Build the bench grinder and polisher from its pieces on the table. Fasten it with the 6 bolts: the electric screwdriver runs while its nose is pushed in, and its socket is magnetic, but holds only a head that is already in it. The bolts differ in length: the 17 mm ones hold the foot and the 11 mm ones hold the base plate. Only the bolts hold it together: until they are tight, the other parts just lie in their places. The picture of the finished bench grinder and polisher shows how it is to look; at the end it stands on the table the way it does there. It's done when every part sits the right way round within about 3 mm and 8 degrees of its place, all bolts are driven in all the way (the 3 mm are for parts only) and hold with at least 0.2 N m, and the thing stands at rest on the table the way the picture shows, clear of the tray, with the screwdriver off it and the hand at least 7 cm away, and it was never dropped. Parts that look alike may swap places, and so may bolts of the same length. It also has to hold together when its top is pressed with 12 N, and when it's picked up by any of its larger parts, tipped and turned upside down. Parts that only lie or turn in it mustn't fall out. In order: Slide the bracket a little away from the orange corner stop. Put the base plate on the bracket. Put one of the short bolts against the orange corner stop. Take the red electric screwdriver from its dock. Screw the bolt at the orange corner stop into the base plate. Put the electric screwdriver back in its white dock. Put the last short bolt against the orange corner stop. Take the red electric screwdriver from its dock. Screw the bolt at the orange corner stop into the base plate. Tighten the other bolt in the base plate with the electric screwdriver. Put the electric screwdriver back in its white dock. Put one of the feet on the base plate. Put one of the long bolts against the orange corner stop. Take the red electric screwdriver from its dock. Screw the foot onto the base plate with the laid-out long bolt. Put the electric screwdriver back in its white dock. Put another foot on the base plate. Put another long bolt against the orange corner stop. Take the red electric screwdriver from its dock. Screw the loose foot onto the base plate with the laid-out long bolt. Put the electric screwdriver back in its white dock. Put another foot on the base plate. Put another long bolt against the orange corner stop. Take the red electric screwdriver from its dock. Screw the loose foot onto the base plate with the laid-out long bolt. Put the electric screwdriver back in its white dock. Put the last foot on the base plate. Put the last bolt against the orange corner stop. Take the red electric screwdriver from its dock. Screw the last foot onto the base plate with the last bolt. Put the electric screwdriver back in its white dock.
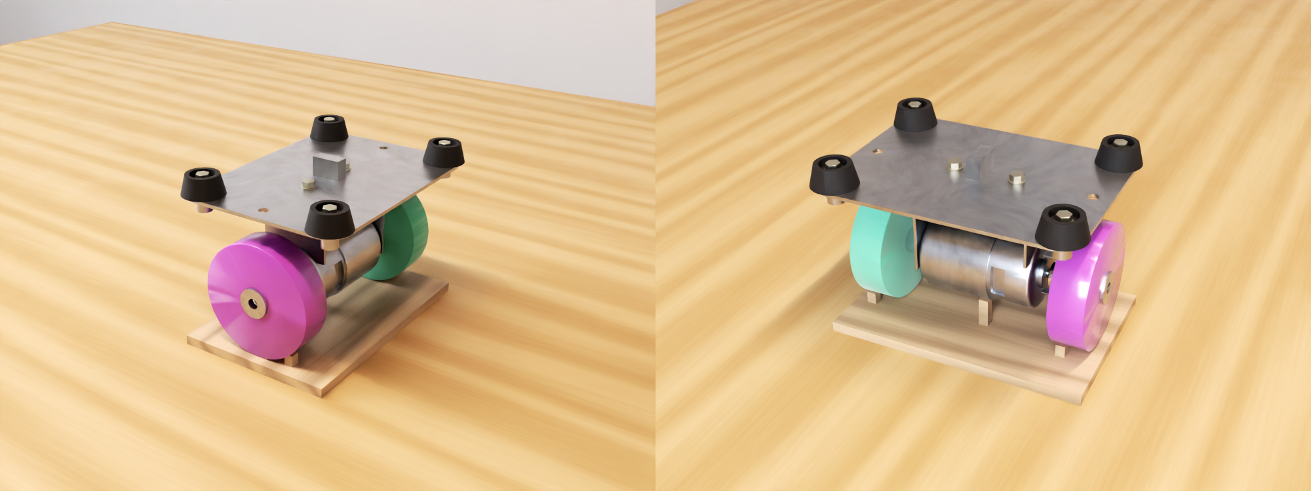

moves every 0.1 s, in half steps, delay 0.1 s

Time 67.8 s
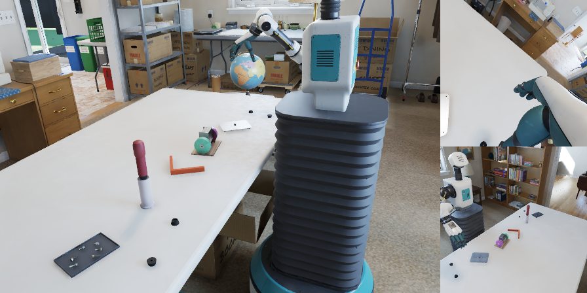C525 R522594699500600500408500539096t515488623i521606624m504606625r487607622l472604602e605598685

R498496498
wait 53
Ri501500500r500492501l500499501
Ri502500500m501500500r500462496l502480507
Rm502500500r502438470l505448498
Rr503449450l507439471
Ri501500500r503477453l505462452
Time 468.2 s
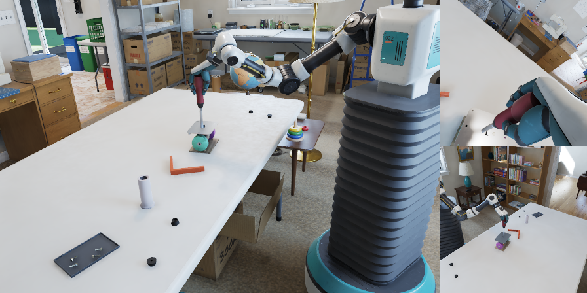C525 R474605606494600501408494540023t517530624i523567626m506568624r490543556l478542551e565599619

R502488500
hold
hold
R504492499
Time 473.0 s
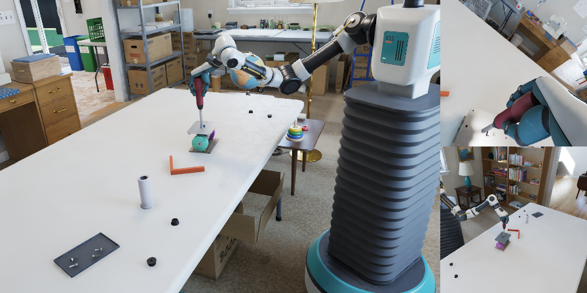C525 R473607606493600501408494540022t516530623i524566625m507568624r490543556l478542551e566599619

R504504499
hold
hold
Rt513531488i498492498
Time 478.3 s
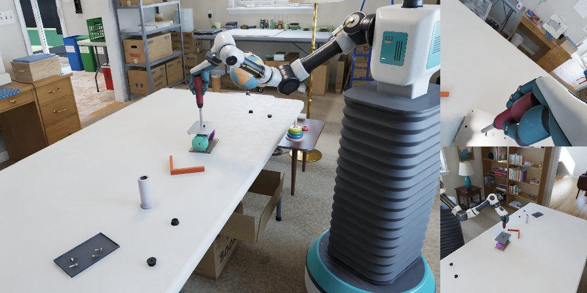C525 R473603606494600501408494540022t516530624i524566626m506568625r490543556l478542551e564598618

R498464487498494500500t500522493
R489470471498488498500t500521493
R481472455498482498500t500522493
R475470434496474497500t501523492
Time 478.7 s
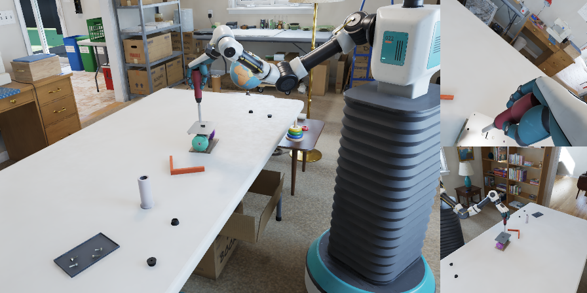C525 R471598600496600499405496532022t515529624i523566625m506568625r490543556l478542551e561594612

R472468419496468499500
R472464409496464501500t501522492
R474460407498462502500
R481458412497464504500
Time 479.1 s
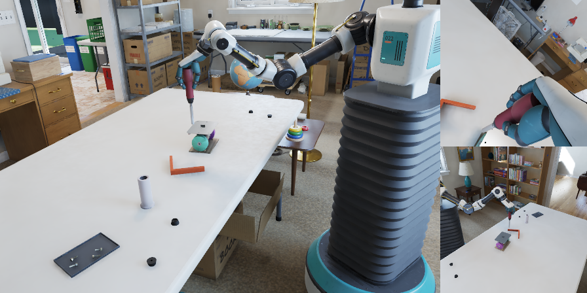C525 R464592582497600496400498508022t516530624i523566625m506568625r490543556l478542551e556586598

R487460422499470504500
R495468442499478504500i499494499
R498474459499484504500
R500484478499492504500
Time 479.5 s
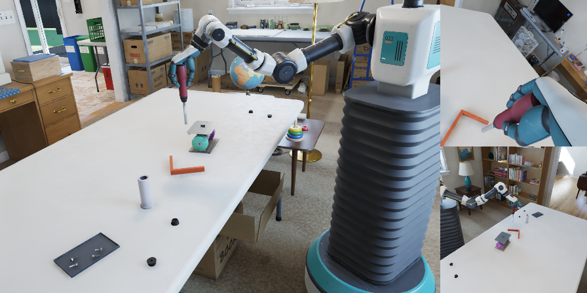C525 R461586569496600495401496490022t516530624i523566626m506568625r490543556l478542551e555579589

R502488490
hold
hold
hold
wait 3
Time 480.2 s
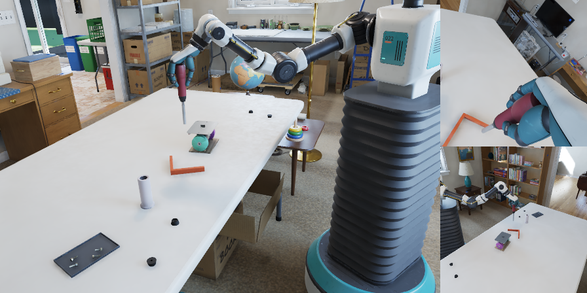C525 R461585568495600495401495489022t516530624i523566626m506568625r490543556l478542551e555579588

hold
B501501500
B505503500
B511507500
R503496495 B518511500
B525515500
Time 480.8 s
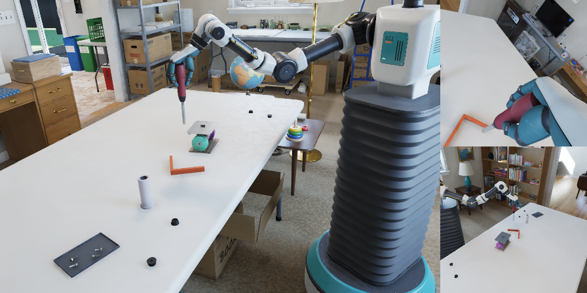C525 R460585565495600494401495489022t516530624i523566626m506568625r490543556l478542551e553579583

B531518500
B536521501
B539523501
B542525500
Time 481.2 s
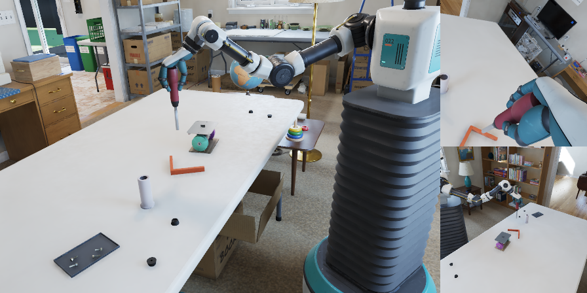C525 R454586548495600495401495489022t516530624i523566626m506568625r490543556l478542551e546579567

B544527500
B545528500
B545527501
B545527501
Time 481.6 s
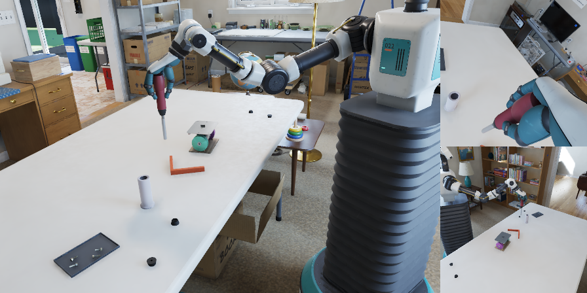C525 R446586528495600495401495489022t516530624i523566626m506568625r490543556l478542551e538579546

Rt501522492 B542525500
B539523500
B534521500
B529518500
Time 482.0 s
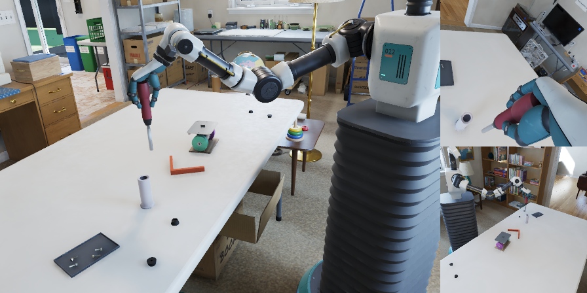C525 R438586508495600495401495488022t516530624i523566626m506568625r490543556l478542551e531579528

B524514500
B518510500
B511507500
hold
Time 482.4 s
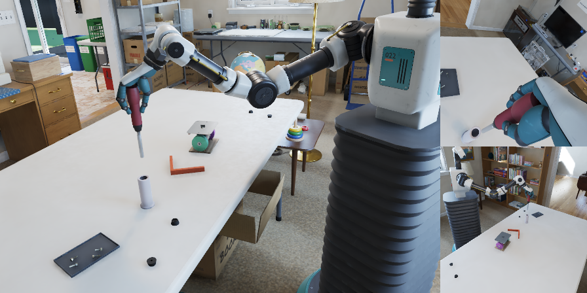C525 R434586498495600495401495488022t516530624i523566626m506568625r490543556l478542551e527579519

hold
hold
hold
hold
